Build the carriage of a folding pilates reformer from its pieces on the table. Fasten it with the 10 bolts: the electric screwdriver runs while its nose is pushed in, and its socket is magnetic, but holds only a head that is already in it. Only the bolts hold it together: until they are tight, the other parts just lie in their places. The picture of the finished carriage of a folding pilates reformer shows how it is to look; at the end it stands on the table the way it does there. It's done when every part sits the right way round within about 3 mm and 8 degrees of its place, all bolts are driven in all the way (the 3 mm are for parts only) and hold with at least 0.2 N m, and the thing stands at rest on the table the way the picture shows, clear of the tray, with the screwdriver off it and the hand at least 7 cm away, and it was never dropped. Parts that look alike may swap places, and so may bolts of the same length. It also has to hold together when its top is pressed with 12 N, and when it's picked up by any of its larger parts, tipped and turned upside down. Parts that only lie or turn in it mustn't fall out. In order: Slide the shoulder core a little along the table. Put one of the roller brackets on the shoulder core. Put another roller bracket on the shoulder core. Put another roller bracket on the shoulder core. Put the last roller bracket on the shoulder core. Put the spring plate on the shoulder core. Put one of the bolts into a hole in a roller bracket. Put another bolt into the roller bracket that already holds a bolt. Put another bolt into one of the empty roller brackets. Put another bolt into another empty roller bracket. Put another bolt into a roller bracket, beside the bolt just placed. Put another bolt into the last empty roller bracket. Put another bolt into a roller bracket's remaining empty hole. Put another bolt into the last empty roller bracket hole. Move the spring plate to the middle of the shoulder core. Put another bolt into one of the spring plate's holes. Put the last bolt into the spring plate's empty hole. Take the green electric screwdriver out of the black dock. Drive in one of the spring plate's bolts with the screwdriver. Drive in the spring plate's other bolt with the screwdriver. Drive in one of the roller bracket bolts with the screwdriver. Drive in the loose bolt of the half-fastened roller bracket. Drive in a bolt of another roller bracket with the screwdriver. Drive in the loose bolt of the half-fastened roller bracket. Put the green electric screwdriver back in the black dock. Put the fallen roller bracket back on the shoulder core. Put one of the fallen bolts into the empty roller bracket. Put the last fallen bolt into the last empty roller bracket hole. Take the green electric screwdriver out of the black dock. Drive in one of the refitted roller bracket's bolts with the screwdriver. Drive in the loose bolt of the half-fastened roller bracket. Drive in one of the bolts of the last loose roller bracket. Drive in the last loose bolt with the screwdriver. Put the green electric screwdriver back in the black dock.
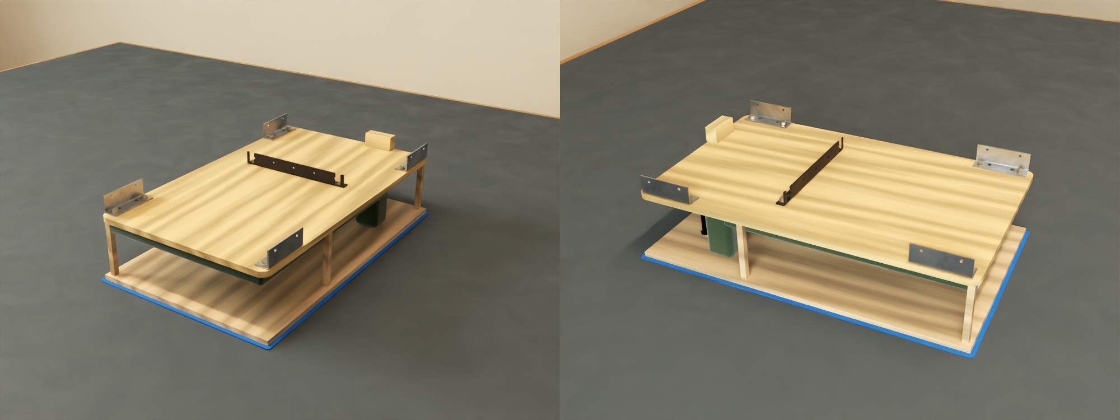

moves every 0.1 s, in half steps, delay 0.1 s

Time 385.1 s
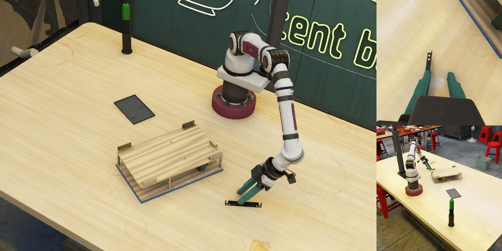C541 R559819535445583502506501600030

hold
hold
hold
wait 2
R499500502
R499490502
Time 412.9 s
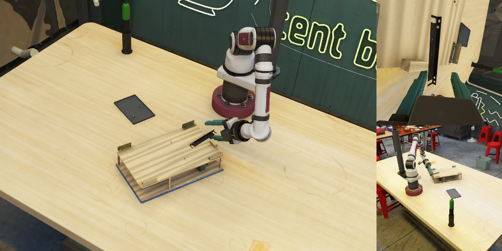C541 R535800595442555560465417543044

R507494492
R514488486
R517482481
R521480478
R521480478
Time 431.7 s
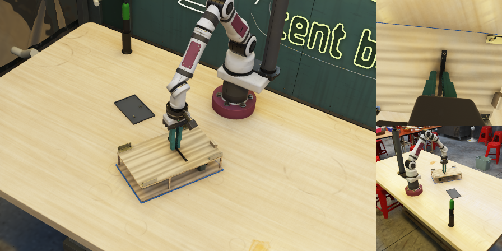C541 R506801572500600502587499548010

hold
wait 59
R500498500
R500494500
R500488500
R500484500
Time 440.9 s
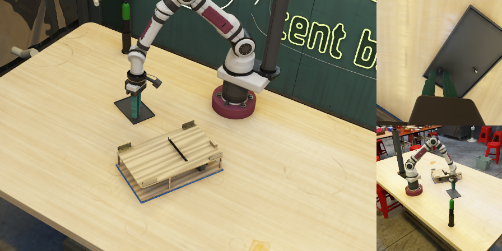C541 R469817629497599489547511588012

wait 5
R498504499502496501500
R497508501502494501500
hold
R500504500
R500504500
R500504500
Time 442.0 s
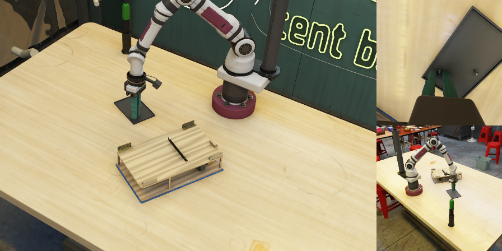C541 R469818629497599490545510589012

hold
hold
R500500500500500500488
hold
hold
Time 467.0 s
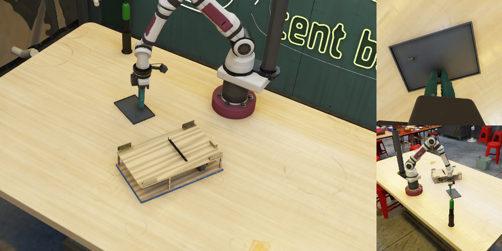C541 R472817646495600499478499597006

R505494485500462500500
R507498481502450501500
R509500480502442501500
R510500478501440498500
R507500479501442498500
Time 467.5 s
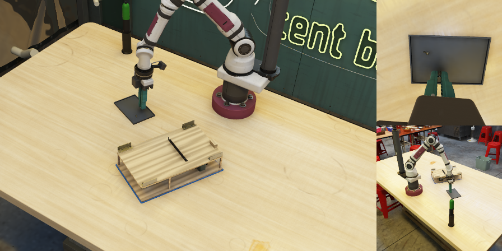C541 R473816643494600499445498583006

R506502483501452498500
R505504485500464500500
R506506489500478500500
R505506493500488500500
R501508496499494497500
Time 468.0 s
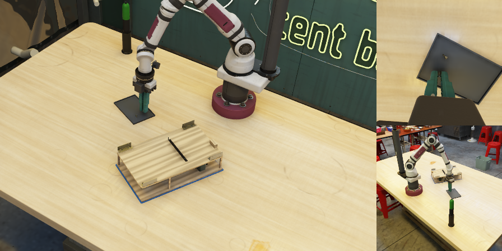C541 R474817638496600497417498556006

R501508498
R500506500
R499504502
hold
R498502499502500501515
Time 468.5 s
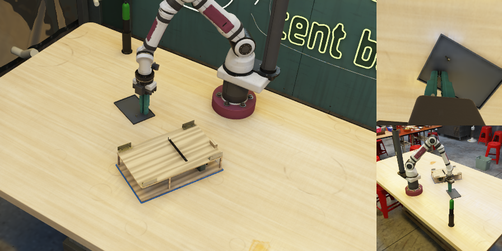C541 R475818638497600497416500554006

R500502500502500501505
R500502500
hold
hold
hold
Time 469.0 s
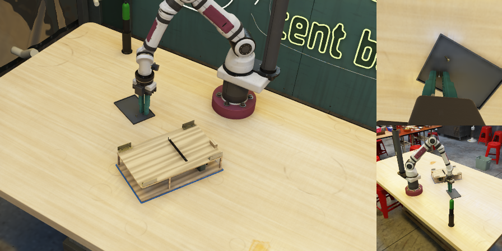C541 R474819638497600498416499554011

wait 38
R500498500
R500494500
R500490500
R500488500
R500484500500502500500
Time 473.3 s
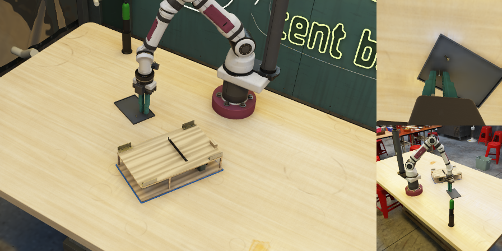C541 R474817638497600498416499554011

R500480500497506501500
R501482498496522494500
R499484496495540485500
R499488496493552478500
R498492493492558476500
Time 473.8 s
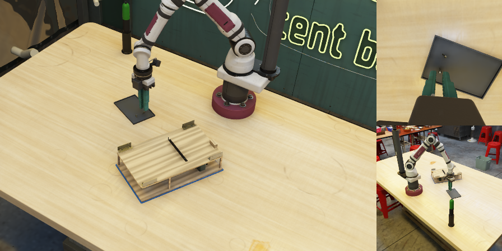C541 R475813637502600495429506570011

R496494492490562473500
R494494492491562471500
R496496492489560471500
R494496492489560471500
R493496491488558468500
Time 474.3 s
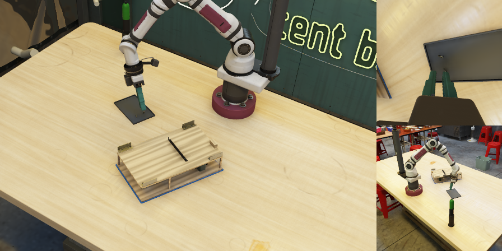C541 R475812636520596480479524595011

R493498491487558466500
R492498493487556464500
R492498493487554464500
R492498493486554461500
R490500492484552461500
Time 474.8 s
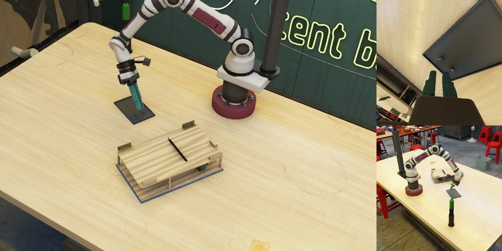C541 R473811633533583456537531587011

R489500494483550458500
R489500494484548456500
R491500495482548454500
R491502495482546454500
R492506497482542455500
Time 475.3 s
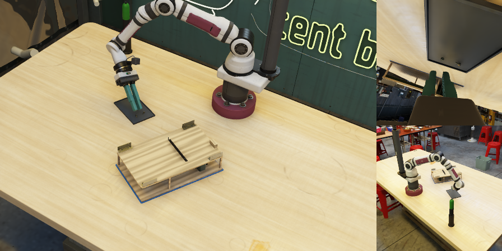C541 R471810631537560429581517557011

R494510500480536459500
R497514501485526469500
R498516499491514482500
R500516500496506492500
R500514500499502497500
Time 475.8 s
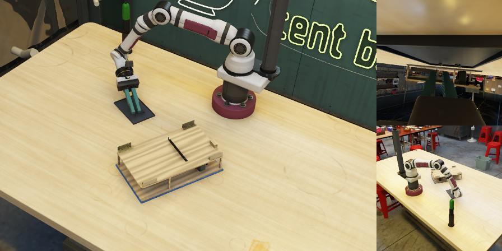C541 R469813631533541415594498535011

R500508500
R500504500
hold
hold
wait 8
R500502500500502500500
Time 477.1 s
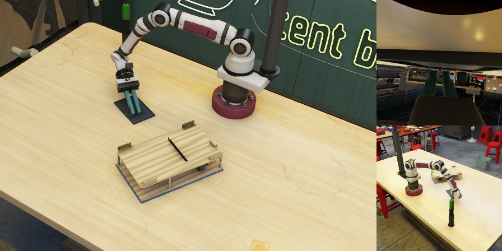C541 R469815631533540414594498534011

R500504500501504498500
R500506500
R500506500
R500504500
R500504500
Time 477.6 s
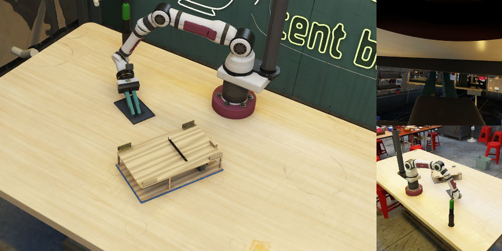C541 R469816631531540414594497533011

R500502500500500500489
hold
R500500500
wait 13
R500498500
R500496500
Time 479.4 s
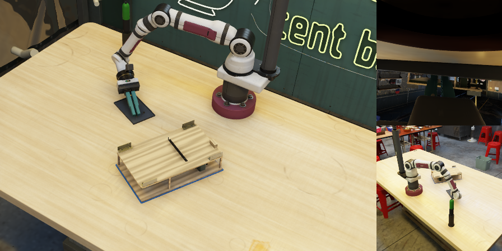C541 R469816631531540414594497533006

R500492500
R500488500
R501482496
R507476492503496503500
R520468473510482508500
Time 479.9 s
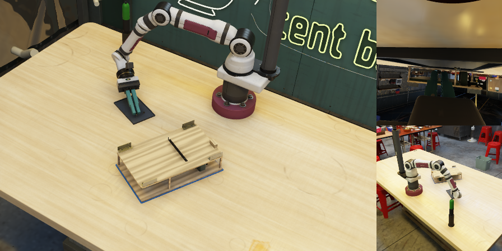C541 R469814631531540414594497533006

R532464458521468514500
R536468453529456521500
R534476457532450528500
R533480461533448533500
R532480463532450535500
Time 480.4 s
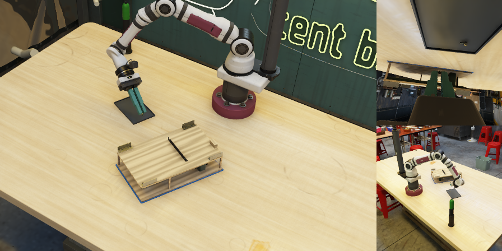C541 R477806621545562435582502558006

R531480460530450536500
R531482460527448539500
R531482460522448540500
R531482460520448539500
R531482460516446539500
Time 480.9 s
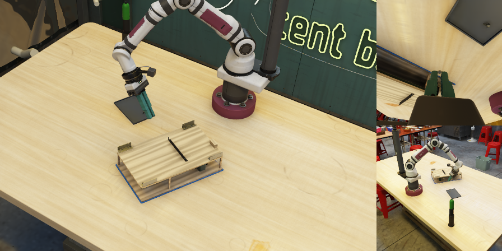C541 R485802611539589475546505589006

R534482459511446540500
R534484459509446539500
R534484457505446540500
R537484454499444538500
R539484450496444537500
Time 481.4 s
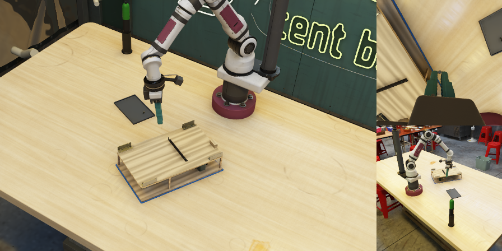C541 R493797601509600498497502600006

R543484443492446533500
R542490441491450526500
R530504451495466513500
R516518467499482502500
R506522483
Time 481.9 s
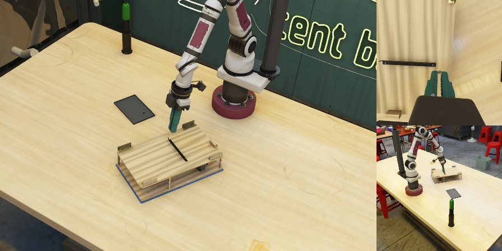C541 R503795587484598492454500589006

R500518494501500498500
R497512497
R496508499
R498506499
R500506500
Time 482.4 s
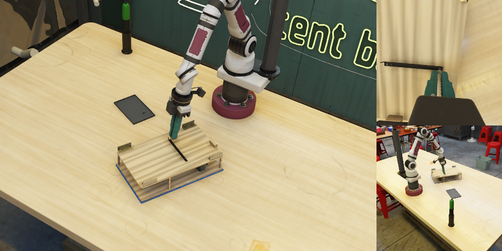C541 R503799585485599492452500588006

R500504500
R500504500
hold
hold
hold
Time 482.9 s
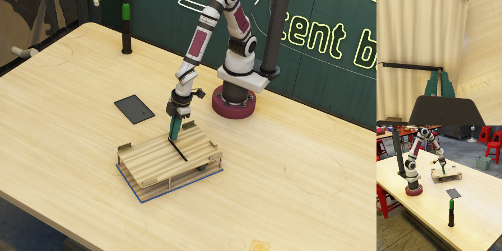C541 R503800585485599492452500588006

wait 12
R498500499499498496500
R496502499498496493500
R496504499496496492500
R498504499
R500506500500498500500
R500506500
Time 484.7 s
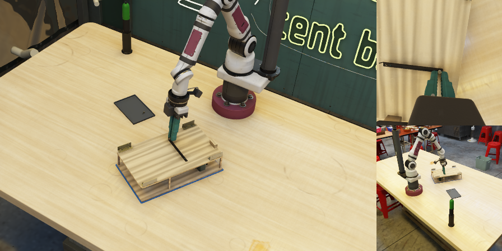C541 R502801584490599490450503586006

R500506500
R500506500
hold
hold
hold
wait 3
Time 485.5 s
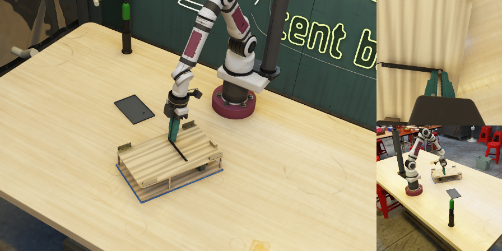C541 R502802584489599490449503586006

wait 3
R502502501502502501500
R502500501504504506500
R502500501504504508500
hold
R500502500
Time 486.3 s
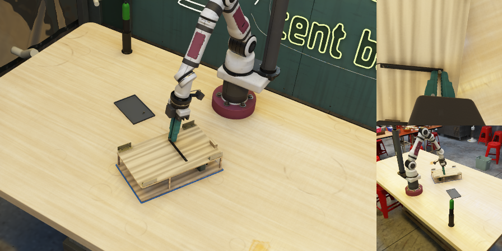C541 R503802585485599493451499587006

hold
R500504500
hold
hold
hold
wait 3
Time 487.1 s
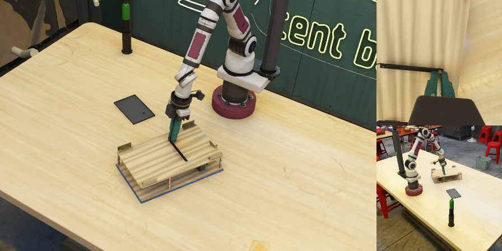C541 R503802585485599493451499587006

hold
hold
R500504500500500500517
hold
hold
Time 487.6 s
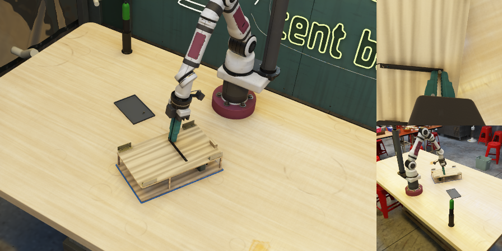C541 R503802585485599493451499587006

hold
hold
hold
R500500500503500497500
R502500501509500486500
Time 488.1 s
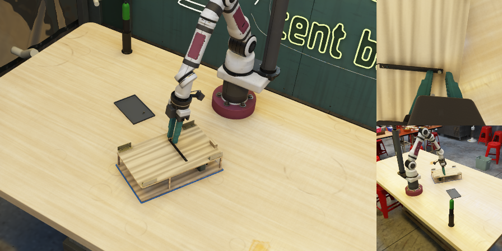C541 R503802585485599493451499587023

R504500501509500482500
R502502501505500487500
R500504500
R498502499
R496502499
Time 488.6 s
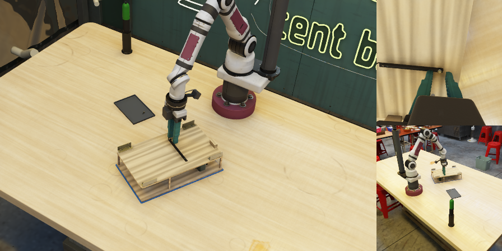C541 R503802585495600498451500587023

hold
R496500499
R498498499
R500494500
R502490501
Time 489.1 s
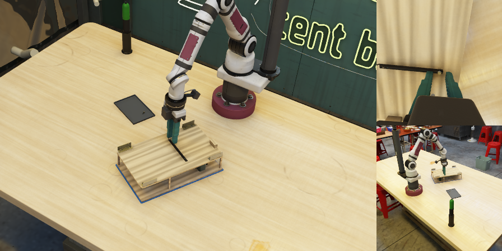C541 R502802584495600498451500587023

R504488501
R506488502
R506488502
hold
hold
